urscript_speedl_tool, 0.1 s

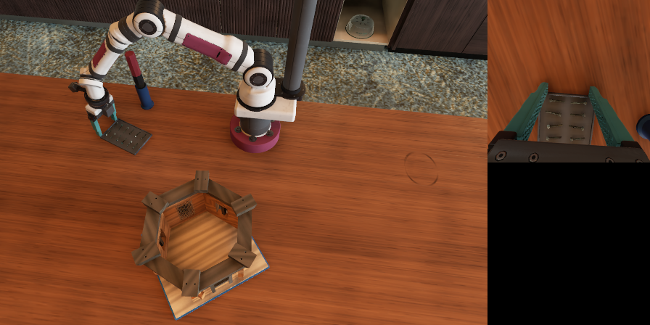R -468 919 727, -18 98 9, 47 0 88, 66. Camera 936, 0 85 53, 100 0 0

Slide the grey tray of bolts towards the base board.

speedl(in_tool([-0.138, -0.001, -0.026, 0.00, 0.00, 0.00]), a=5)
rq_move(45)
